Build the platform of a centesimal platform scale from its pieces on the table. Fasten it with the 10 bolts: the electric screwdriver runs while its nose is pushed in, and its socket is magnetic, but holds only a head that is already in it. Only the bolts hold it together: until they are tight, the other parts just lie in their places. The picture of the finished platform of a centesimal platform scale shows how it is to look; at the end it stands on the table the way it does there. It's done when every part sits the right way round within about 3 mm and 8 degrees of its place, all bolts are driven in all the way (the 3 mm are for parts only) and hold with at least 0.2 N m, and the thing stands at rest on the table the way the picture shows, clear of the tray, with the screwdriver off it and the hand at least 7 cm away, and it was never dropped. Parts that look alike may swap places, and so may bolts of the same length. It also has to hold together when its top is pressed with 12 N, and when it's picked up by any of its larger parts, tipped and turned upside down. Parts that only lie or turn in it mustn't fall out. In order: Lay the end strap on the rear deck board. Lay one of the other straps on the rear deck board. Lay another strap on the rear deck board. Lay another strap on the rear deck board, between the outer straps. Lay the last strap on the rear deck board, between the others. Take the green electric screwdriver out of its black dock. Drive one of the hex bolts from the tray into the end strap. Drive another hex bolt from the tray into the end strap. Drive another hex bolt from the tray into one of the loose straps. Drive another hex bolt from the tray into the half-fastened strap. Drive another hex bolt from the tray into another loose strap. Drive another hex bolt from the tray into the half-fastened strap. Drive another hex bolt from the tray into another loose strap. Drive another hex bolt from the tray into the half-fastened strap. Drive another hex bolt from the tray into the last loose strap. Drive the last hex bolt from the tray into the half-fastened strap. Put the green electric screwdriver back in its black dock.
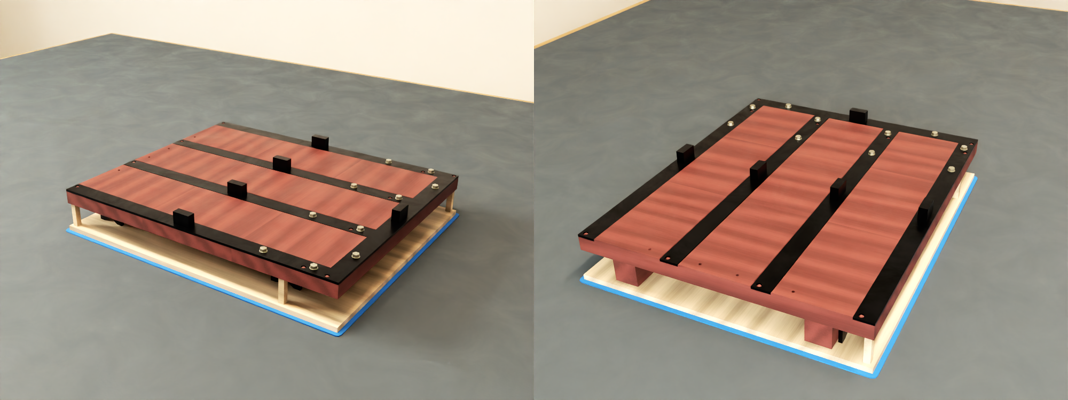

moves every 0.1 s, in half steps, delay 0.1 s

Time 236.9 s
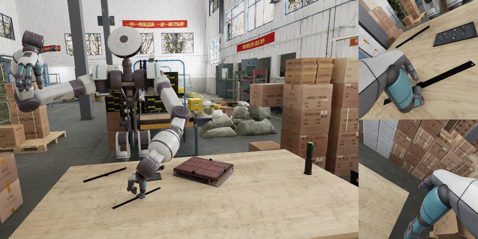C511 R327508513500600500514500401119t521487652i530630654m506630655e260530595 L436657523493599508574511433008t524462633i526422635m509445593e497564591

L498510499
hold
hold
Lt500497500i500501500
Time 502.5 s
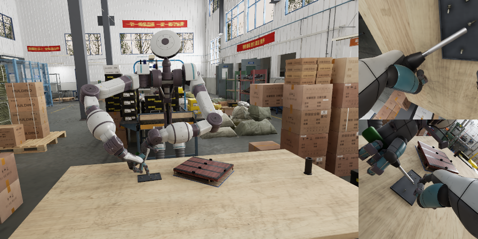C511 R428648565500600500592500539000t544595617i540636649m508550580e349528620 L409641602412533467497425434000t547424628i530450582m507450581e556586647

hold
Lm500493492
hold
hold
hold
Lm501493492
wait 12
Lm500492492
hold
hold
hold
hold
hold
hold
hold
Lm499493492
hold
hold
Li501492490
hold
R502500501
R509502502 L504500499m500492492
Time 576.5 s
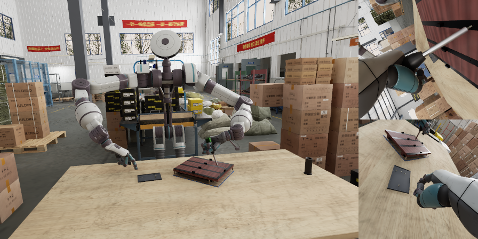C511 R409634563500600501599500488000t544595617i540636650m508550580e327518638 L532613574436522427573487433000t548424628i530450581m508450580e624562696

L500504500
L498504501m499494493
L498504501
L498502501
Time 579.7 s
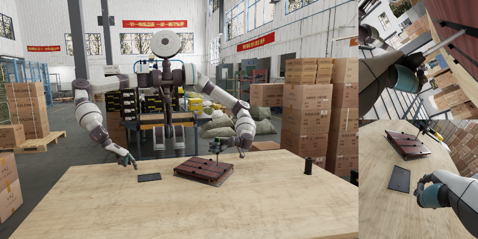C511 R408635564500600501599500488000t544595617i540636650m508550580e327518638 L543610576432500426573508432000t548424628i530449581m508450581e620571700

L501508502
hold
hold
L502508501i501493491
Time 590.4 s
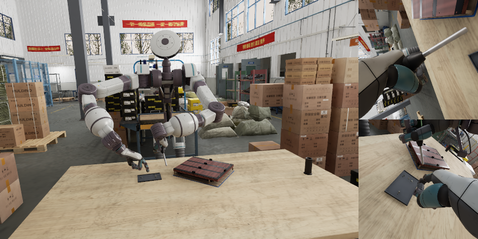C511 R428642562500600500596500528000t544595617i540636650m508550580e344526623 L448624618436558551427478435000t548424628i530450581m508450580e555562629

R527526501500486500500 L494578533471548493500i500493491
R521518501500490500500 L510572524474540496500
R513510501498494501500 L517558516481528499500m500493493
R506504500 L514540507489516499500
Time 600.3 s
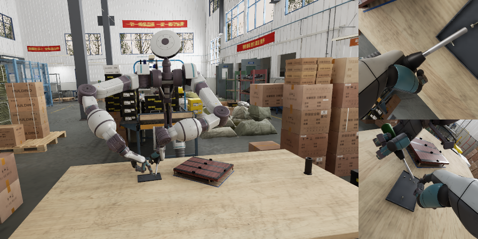C511 R431648568499600500599501514000t544595617i540636650m508550580e342527625 L440643622417545533444430455000t548424628i530449581m508450580e568573641

Lm500494494
hold
hold
hold
Li501493492
Lm499495494
hold
Li500493491
L500498500499500498500
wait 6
Li501493491
hold
Lm501495494
hold
Li502493491
hold
hold
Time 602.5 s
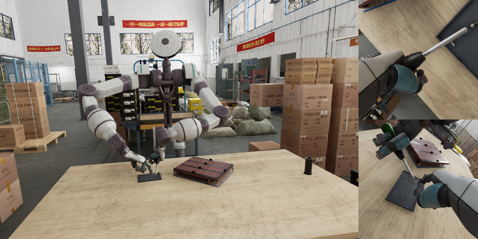C511 R431648568499600500599501514000t544595617i540636650m508550580e342527625 L440643622417546533444431455000t548424628i530449581m508450581e568573641

hold
hold
Lm499495494
Li501493491
hold
hold
hold
hold
Li500493491
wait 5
Li501493491m501495494
hold
R502500499
R509504502 L501500496
R517508502 L500502494
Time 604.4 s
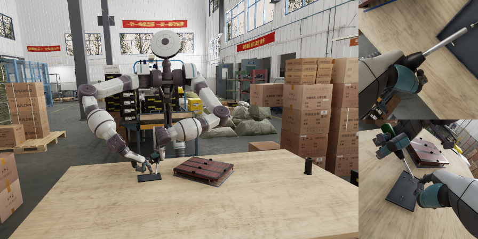C511 R431648568499600500599501514000t544595617i540636650m508550580e342527625 L440643622417546533444431455000t547423628i530449581m508450581e568573641

R521514503 L498504492
R521518503 L498506492
R516522504 L500508492i502493491
R509522502 L501508496m500495493
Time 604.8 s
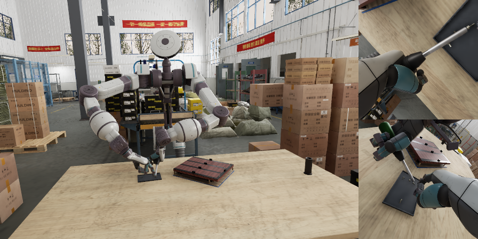C511 R436651569499600500599501514000t544595617i540636650m508550580e345529623 L439644620417545533444431455000t547423628i530449581m508450581e567573640

R504520499 L499506498
R504516499 L499506498
R502512501 L501506498
R501508502 L501506498m499494494
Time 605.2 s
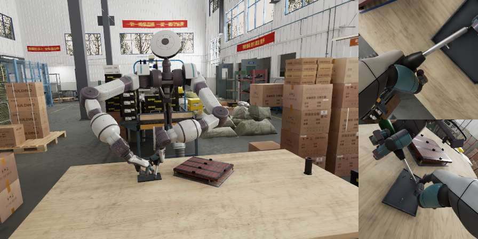C511 R437655569499600500599501514000t544595617i540636650m508550580e347532622 L439646620417546533444431455000t548424628i530449581m508450580e566574641

L501504496
R498504501500500500500 L501502496i501493492
L500498494
L500498494
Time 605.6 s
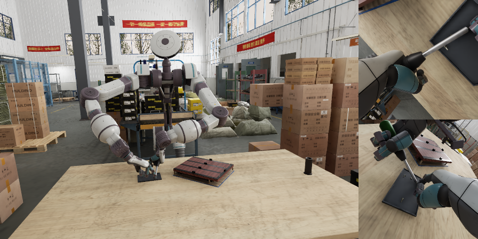C511 R436656569500600501599500514000t544595617i540637650m508550580e347533623 L440647619417546533444430455000t548424628i530450581m507450581e566574641

L500498494i501493491
L500500494
L500498494
R500502500i501499500
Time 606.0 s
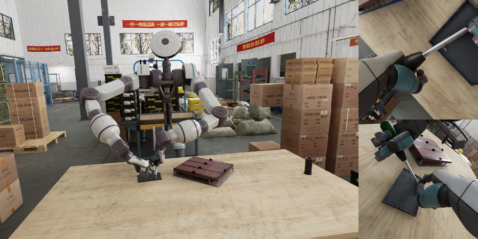C511 R436656569500600501599500514000t544595617i539637650m508550580e347533623 L439647618417546532444430455000t548424628i530449581m507450581e566573640

R500496500 L501494498m500495493
R499488498 L502492499
R495480495 L501488502
R488474495 L499486504
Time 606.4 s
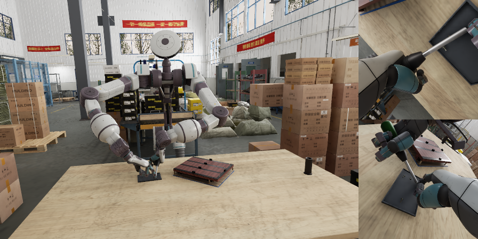C511 R436654569500600500599500514000t544595617i540636649m508550580e347532623 L440645618417546532444431455000t548424628i530449581m507450580e566573640

R481474497e486476504 L500486508m501495494
R477478500 L500486508i500493492
R479484499 L500490508
R486490502 L501492504
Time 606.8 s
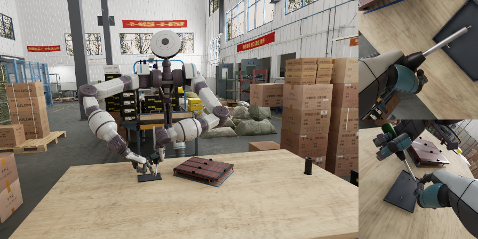C511 R432649568500600500599500514000t544595617i540636649m508550580e344528623 L439643620417546532444431455000t548423628i530449581m508450580e567573640

R494494500
hold
Li501493491
Lm500495494
hold
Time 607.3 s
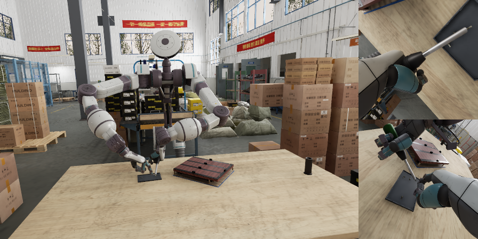C511 R431648568500600500599500514000t544595617i540636649m508550580e343527624 L440642620417546533444431455000t547423628i529449581m508450581e568572640

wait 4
Lm499495493
hold
hold
Li502493491
hold
Lm500495494
hold
hold
Li501493491
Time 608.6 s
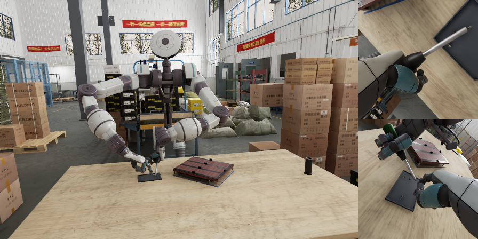C511 R431648568500600500599500514000t544595617i540636649m508550580e343527624 L440642620417546533444431455000t548423628i530449581m507450580e568572640

hold
hold
Lm500495494
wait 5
L500498500
L499488498i500493491
L497472497501498498500
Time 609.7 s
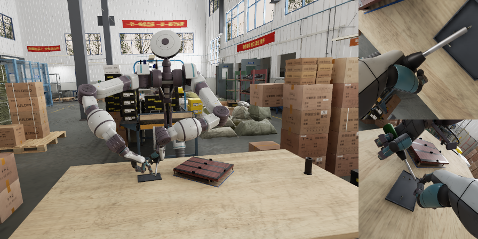C511 R431648568500600500599500514000t544595617i540636649m508550580e343527624 L440642620417546533444431455000t548423628i530449581m507450580e568572640

R499500498 L495450489507490496500m501495494
L495434483513482495500
R498496499 L513424470519474495500
R495492497 L537422459526468497500i501493491
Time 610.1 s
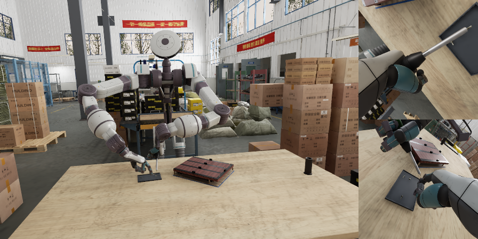C511 R431648568500600500599500514000t544595617i540636649m508550580e343527624 L439633618416546529446434447000t547423628i529449581m508450581e568569638

R492486494 L562430453527466499500
R490482492 L576438449525468500500
R487478489 L581444446523470502500m500495494
R484478486 L582450443524470504500
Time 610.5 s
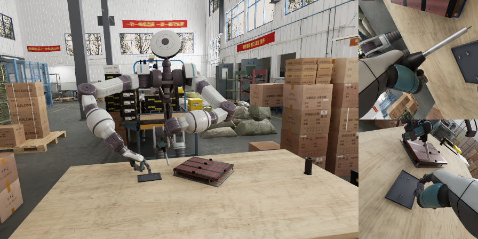C511 R429645566500600500599500514000t544595617i540636649m508550580e342526625 L452616606410542514463448423000t547423628i530449581m508450581e579565641

R483478484 L586458442522472505500
R483476484 L593464443520472505500e556480531
R483476484 L599468445519472508500
R481478484 L604472446517474508500
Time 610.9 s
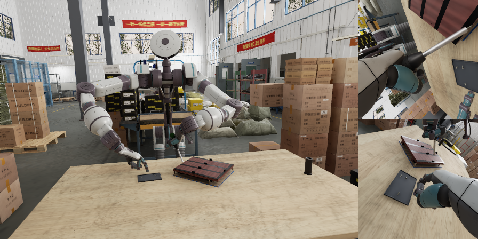C511 R425640563500600500599500514000t544595617i540636649m508550580e340524626 L470607593407538501483460410000t547423628i530449581m508450581e591561647

R479484485 L606478446515474509500m499495494
R481486482 L604482446515472509500
R481488482 L604488446513472509500i502493491
R481488484 L604490446513474509500
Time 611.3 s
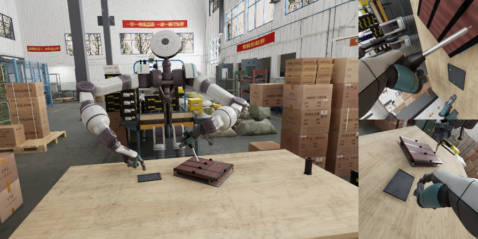C511 R421636559500600500599500514000t544595617i540636649m508550580e339522627 L493603581406532486504471404000t547423628i530449581m507450581e601559655

R479490485 L606498446511472510500
R479494485 L606506447511472512500
R482498486 L599518451509472512500
R486498485 L583524455507472511500e512508522
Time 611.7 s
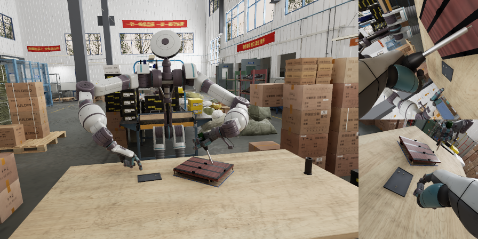C511 R417635556500600500599500514000t544595617i540636649m508550580e339522627 L515603569408526470525480405000t548423628i530449581m507450580e607559662

R489500490 L554532469506476509500m500495494
R493502496 L528534482503484505500i501493491
R495500497 L508532492501492502500
L501522496500496500500
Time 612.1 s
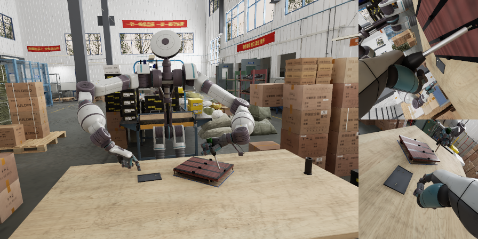C511 R415635554500600501599500514000t544595617i540636649m508550580e339522627 L526610563412521458539486409000t548423628i530449581m507450580e608562665

L499510498
R501502502 Lm501495494
hold
L499498502501500498500i500493492
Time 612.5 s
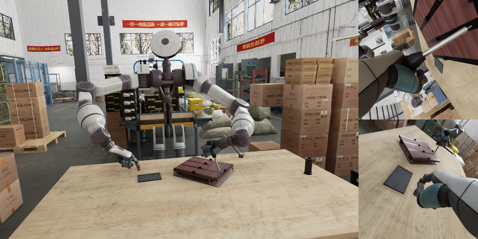C511 R415634554500600500599500514000t544595617i540636649m508550580e339522627 L526612562412521457540486410000t548423628i530449581m508450580e607563665

hold
hold
L500500500m500495494
hold
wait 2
